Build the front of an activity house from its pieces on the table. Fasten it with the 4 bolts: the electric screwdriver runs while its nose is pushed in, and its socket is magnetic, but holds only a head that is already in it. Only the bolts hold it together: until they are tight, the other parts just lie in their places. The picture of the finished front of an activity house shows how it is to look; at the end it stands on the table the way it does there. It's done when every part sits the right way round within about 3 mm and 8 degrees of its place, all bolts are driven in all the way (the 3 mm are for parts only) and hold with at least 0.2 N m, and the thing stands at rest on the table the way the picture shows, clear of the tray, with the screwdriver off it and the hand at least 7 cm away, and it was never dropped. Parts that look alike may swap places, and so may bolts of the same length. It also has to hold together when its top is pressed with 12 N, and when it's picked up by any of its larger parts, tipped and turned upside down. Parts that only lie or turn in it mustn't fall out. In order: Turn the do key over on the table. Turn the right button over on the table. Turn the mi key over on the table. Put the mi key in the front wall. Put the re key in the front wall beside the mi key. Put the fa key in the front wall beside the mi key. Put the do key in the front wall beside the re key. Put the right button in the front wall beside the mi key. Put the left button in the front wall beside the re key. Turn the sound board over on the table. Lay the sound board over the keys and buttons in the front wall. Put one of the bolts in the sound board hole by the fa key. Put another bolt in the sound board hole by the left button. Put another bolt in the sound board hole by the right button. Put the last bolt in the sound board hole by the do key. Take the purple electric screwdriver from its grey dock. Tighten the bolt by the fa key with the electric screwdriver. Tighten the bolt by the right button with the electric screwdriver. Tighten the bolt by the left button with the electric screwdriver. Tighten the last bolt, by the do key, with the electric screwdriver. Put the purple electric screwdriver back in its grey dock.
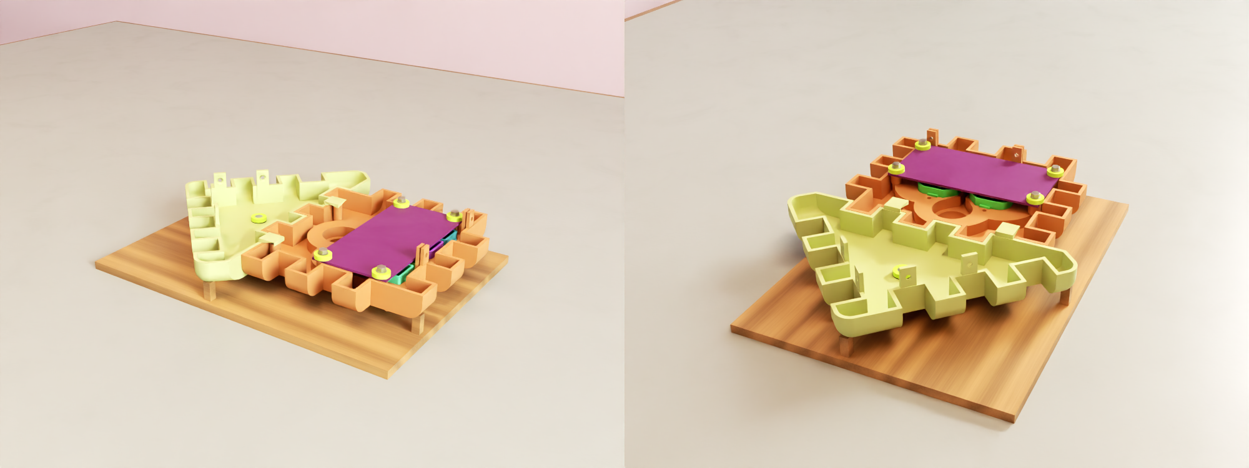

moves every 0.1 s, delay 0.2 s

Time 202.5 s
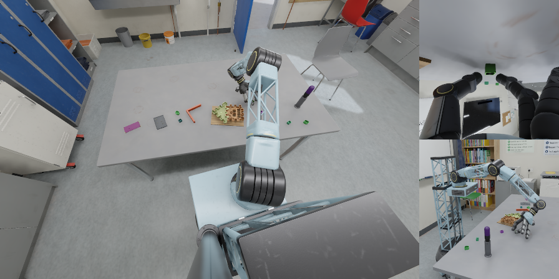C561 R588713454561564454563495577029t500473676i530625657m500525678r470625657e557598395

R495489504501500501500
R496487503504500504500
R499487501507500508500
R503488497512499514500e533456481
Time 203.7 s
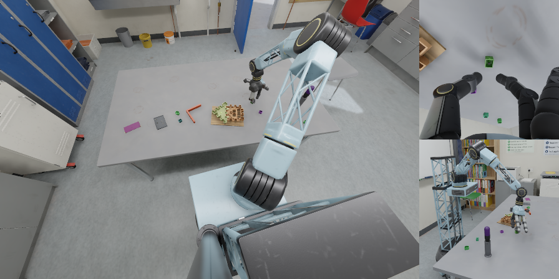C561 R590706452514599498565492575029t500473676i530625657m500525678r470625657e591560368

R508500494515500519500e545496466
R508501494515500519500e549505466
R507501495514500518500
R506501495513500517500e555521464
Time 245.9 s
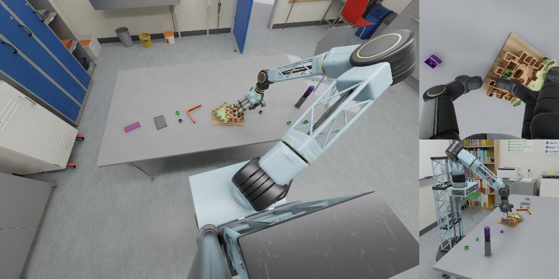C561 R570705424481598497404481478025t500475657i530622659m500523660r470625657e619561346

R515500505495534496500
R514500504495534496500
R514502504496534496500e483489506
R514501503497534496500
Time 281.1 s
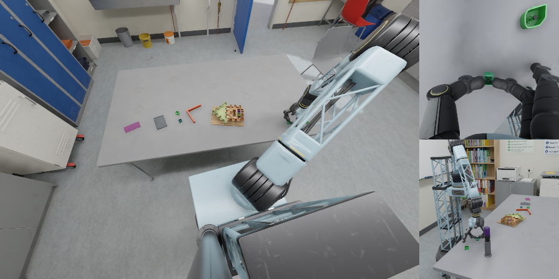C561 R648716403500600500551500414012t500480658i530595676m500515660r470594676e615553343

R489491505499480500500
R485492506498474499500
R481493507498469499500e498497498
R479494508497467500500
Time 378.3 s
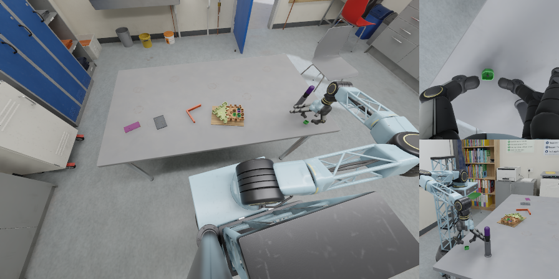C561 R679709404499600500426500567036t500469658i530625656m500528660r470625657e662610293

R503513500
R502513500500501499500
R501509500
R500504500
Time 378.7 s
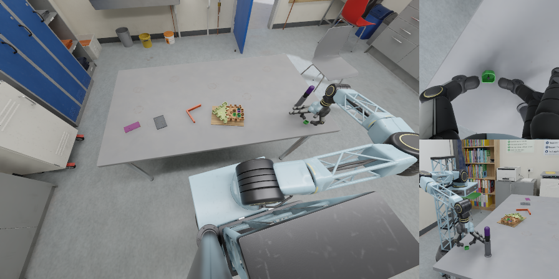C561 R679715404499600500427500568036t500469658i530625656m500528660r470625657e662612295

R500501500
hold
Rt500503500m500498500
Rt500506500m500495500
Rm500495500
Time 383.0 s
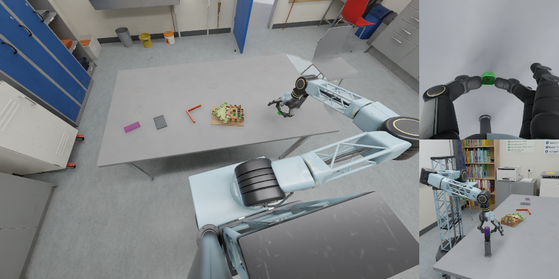C561 R626707422491599508456489589023t500474658i530595676m500520660r470594677e658606308

R443492507501511505500e494497516
R443491506501510505500
R443492505502510505500e493496517
R444493505502510505500e492498518
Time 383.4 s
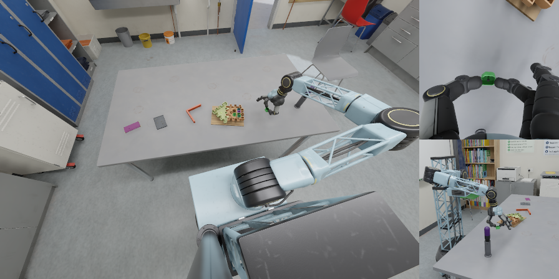C561 R601703425487598512472485595023t500474658i530595676m500520660r470594677e655602316

R445496504501510505500e492500520
R445497503501510505500
R445497502501510505500e489498523
R446497500501510505500e489501522
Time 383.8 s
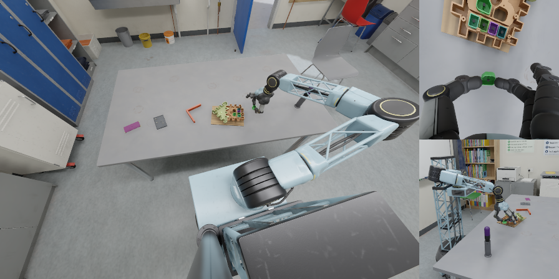C561 R576702427484597517488481598023t500474658i530595676m500520660r470594677e651601325

R448498499501510505500
R456501497501508505500e490501519
R467504498500506504500
R480505499500504503500
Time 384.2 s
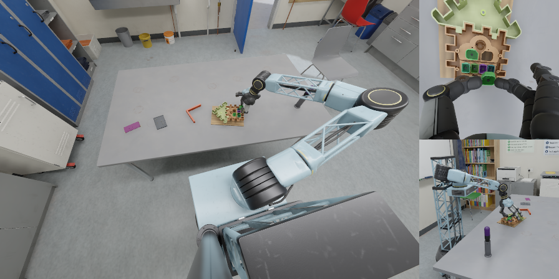C561 R554701427480596520504480598023t500474658i530595676m500520660r470594677e646600335

R490505499e498507504
R497503499
hold
hold
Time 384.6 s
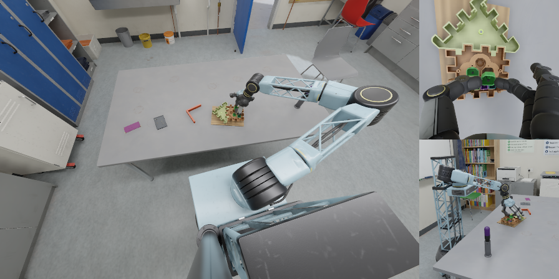C561 R548703427479595521508480598023t500474658i530595676m500520660r470594677e645602338

hold
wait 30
R500501500
R498502501
R497504503500499500500
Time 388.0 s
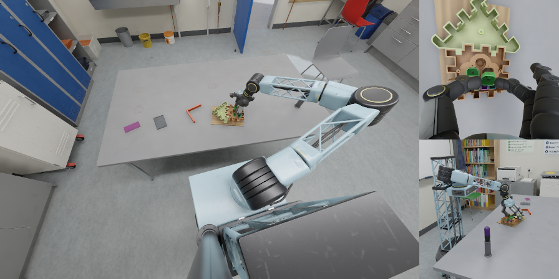C561 R549703427478595521508480598023t500474658i530595676m500520660r470594677e645602338

R498506503
R499507502
R499507501
R499507501
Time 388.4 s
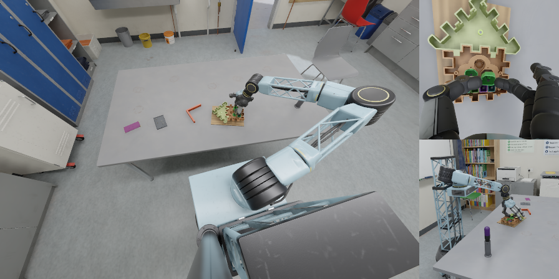C561 R548705428478595521507480598023t500474658i530595676m500520660r470594677e644603339

R499506501
R499504501
R499503501
R500502501e501505501
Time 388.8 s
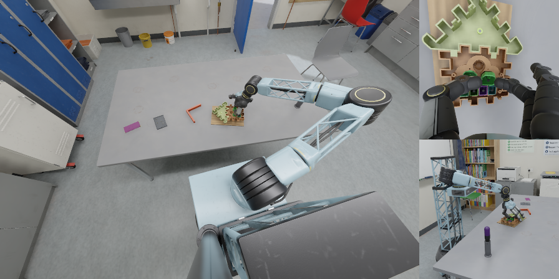C561 R547708429478595521507480598023t500474658i530595676m500520660r470594677e643604341

R501501500500500499500
R502501500500500498500
R500501499499500497500
R500500499499501496500
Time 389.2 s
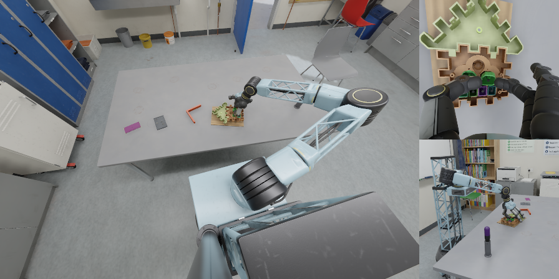C561 R548710429479596521507480598023t500474658i530595676m500520660r470594677e643606341

R500499500500501495500
R499499500500501494500
R499499500500501494500
R498499500499501494500
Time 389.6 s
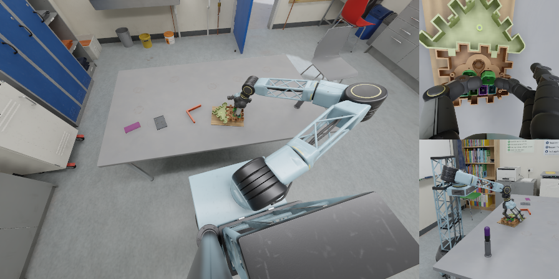C561 R548709429486597520507481598022t500474658i530595676m500520660r470594677e640602345

R498499500499501494500
R498500501500501494500
R498501500500501494500e489495510
R499500500499501494500
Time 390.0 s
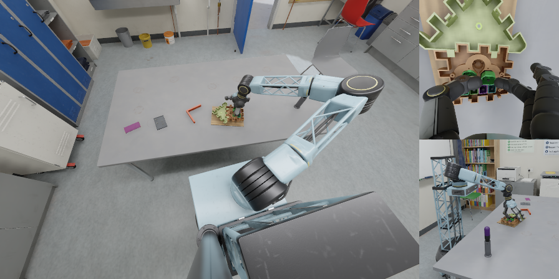C561 R547709429495598520507481598022t500474658i530595676m500520660r470594677e635597350

R498499500499501494500
R498499500500501494500i500499500
R498501500500501494500
R499500500499501494500
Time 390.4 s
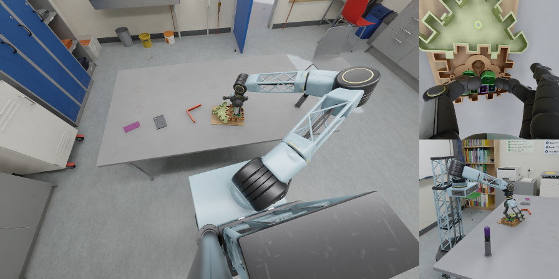C561 R547708429504598519506481598022t500474658i530595676m500520660r470594677e630593354

R499500501499501494500
R499500501500501494500
R499500500500501494500
R498499499500501495500
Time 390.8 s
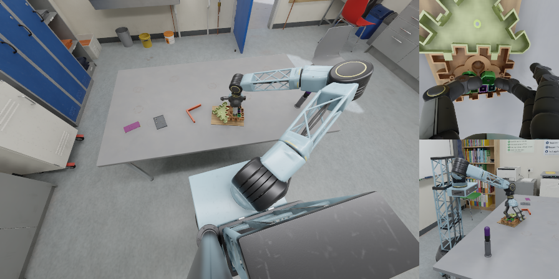C561 R547708429513597518506481598022t500474658i530594676m500520660r470594677e624590359

R499500498499501496500e494500507
hold
R500501499498500499500
R499500499496500499500
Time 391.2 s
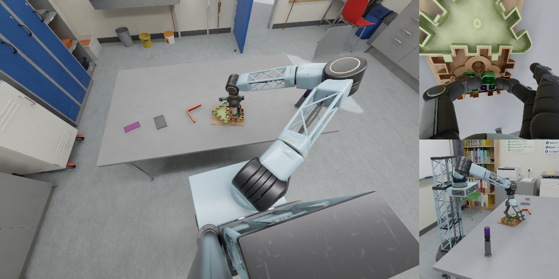C561 R546709429518597517507481598022t500474658i530594676m500520660r470594677e621590362

R499500500495500499500
R500501501495500499500
R500501501494500500500
R500501501494500500500
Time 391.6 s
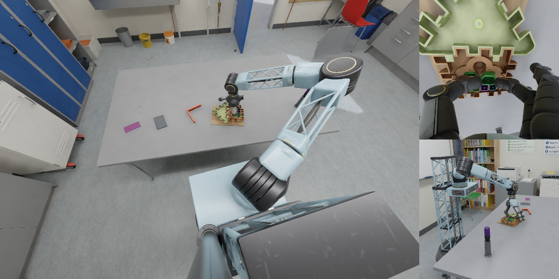C561 R546709428520597511506488599022t500475658i530594676m500520660r470594677e619590364

R500502501495500500500
R500502501495501500500
R500501501496500500500
R501501501497500500500
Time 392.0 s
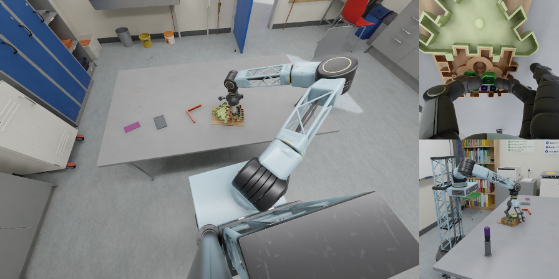C561 R546710429519598503507496600022t500475658i530594676m500520660r470594677e618592366

R501501501498500500500
hold
hold
hold
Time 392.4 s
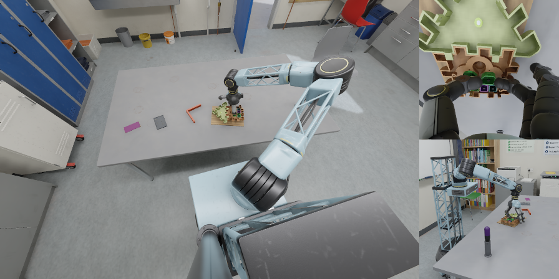C561 R547710429519598499507499600022t500475658i530594676m500520660r470594677e617593367

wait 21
Rm500494497
hold
hold
hold
hold
hold
hold
hold
hold
hold
hold
hold
hold
hold
R500501500
R500501501500501501500t500502499m500497499
Rt500499500m500500501
R500499500500500500500m500501500
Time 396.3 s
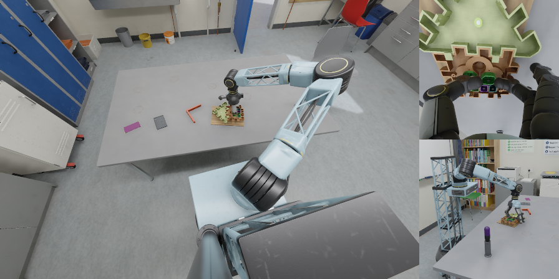C561 R547711429519598499507499600022t500474658i530594676m500520660r470594677e617593367

Rt500499500m500502500
R500500500t500498500i500504498m500503500r500504498
Rt500496500i500517491m500506500r500516491
Rt500497500i500520489r500523486
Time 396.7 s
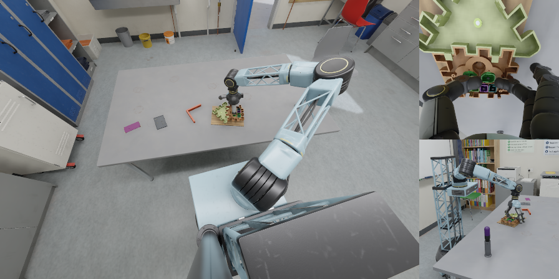C561 R547711429519598499507499600025t500474658i530595676m500521661r470595676e617593367

Ri500517490r500520488
Ri500514490r500516489
Ri500511491r500509493
Ri500509493r500505495
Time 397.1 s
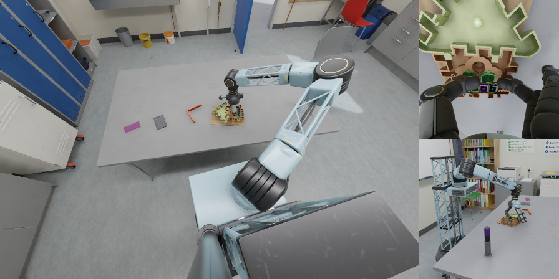C561 R547711429519598499507499600032t500471658i530615664m500526661r470619662e617593367

Rt500501500r500502498
Rt500501500r500505496
Rr500503497
Rr500504496
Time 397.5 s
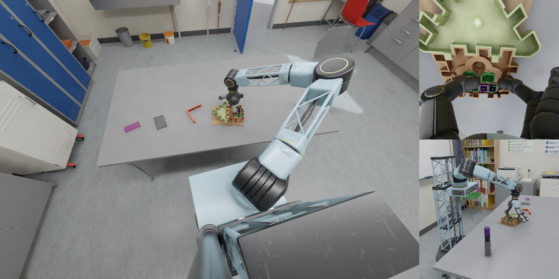C561 R547711429519598499507499600032t500471658i530625657m500526661r470621660e617593367

hold
hold
hold
hold
hold
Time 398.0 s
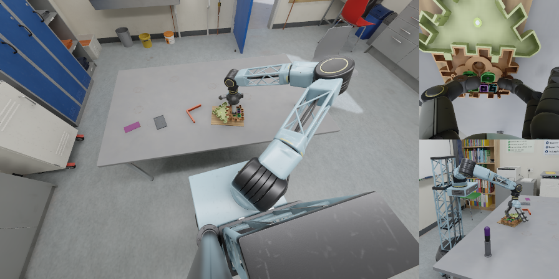C561 R547711429519598499507499600032t500471658i530624657m500526661r470625656e617593367

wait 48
R500499500
R499498500
R498494500e501500499
R497488500
R493485500500499500500t500497500m500503499
R482485500500498501500t500494500m500506499e492494505
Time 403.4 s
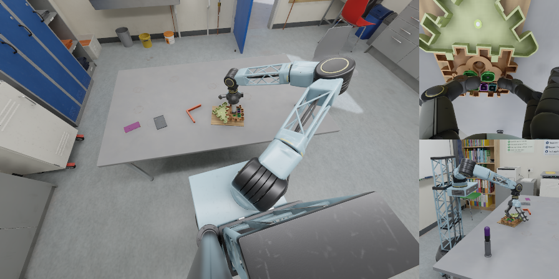C561 R546708429519598499507499600032t500471658i530624657m500526661r470625656e617592366

R469489500499497501500t500491502m500509502
R458495500499496501500t500492503m500508504e477503518
R450500500499495501500
R447501500499495502500e469509523
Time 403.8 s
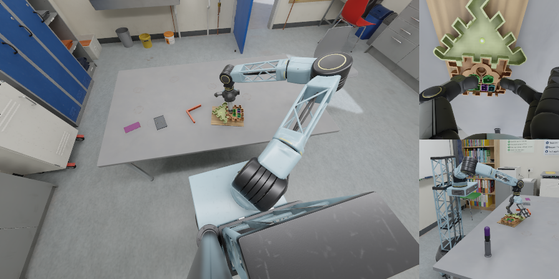C561 R533703429517598500503500600047t500464659i530624657m500534662r470625656e611591371

R444500500499495502500e467510523
R443501498499495502500
R443501498500494502500e464508521
R445500496500494502500
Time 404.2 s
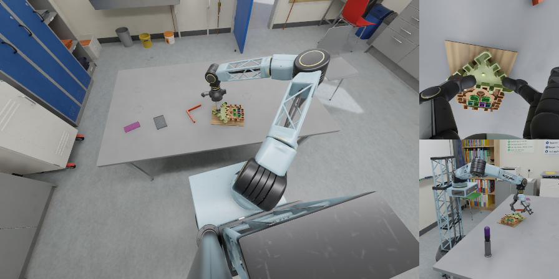C561 R509703429515599499495502600051t500462661i530624657m500536664r470625656e595593381

R446501496499495502500e464510518
R444502496499495502500
R443503496500494502500e460512516
R444502495500494503500
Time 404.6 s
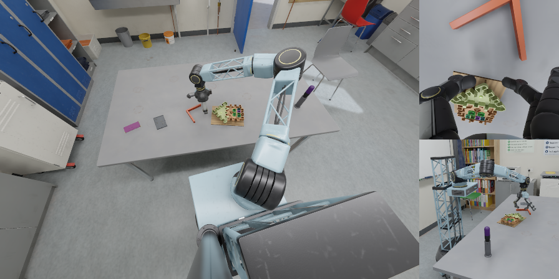C561 R485704428513599499487503599051t500462661i530624657m500536664r470625656e578597390

R445503494500495503500e460511512
R444502493500495502500e458511510
R444503492500494502500
R444505491500494502500e456511507
